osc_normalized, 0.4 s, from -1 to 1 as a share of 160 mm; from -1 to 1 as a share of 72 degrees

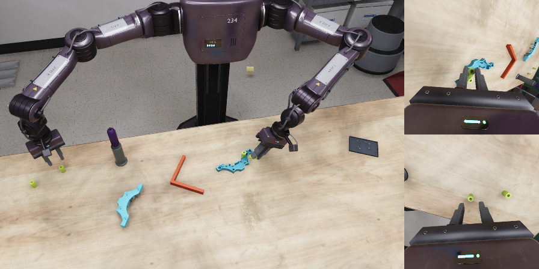R 441 -654 86, 1 0 -100, 50 -87 0, 34. L 490 94 70, 14 -53 -84, 15 -82 54, 16. Base. Camera 1183 -183 1108, -62 6 -79, 10 99 0

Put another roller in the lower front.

[0.000, 0.000, 0.000, 0.000, 0.000, 0.000, 0.37, -0.095, -0.150, 0.037, 0.146, -0.382, -0.227, 1.00, 0.000, 0.000, 0.000]
